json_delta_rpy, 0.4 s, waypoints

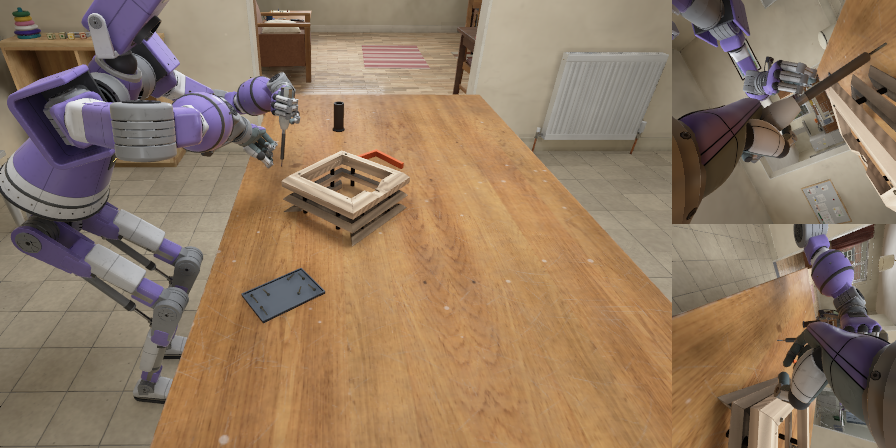R 463 -24 121, 62 3 -78, -10 99 -4, 3, tips 17 34 107, 18 60 108, 6 44 74, -10 40 66. L 539 62 223, 74 -67 -5, 66 74 -13, 0, tips 35 -66 101, 20 -37 69, 5 -36 68, -9 -32 64. Base. Camera 604 -1086 638, 2 83 -56, 100 -2 1

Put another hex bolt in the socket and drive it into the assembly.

{"right": {"position": {"x": 3.4, "y": -78.1, "z": 15.6}, "rotation": {"roll": -2.8, "pitch": 20.0, "yaw": -19.4}, "thumb": {"thumb_x": 0.2, "thumb_y": -0.7, "thumb_z": 0.0}, "index": {"index_x": 0.0, "index_y": -0.3, "index_z": -0.1}, "middle": {"middle_x": -0.1, "middle_y": 0.2, "middle_z": 0.3}, "ring": {"ring_x": 0.0, "ring_y": 0.0, "ring_z": 0.1}}, "left": {"position": {"x": 6.7, "y": -33.2, "z": 23.5}, "rotation": {"roll": 2.2, "pitch": -1.3, "yaw": 5.0}, "thumb": {"thumb_x": -1.8, "thumb_y": -4.4, "thumb_z": -2.8}, "index": {"index_x": 2.0, "index_y": -6.9, "index_z": -11.1}, "middle": {"middle_x": -0.3, "middle_y": -10.0, "middle_z": -11.0}, "ring": {"ring_x": -0.5, "ring_y": -10.9, "ring_z": -13.0}}, "base": {"forward": 0.3, "left": 0.0, "turn_left": 0.0}}
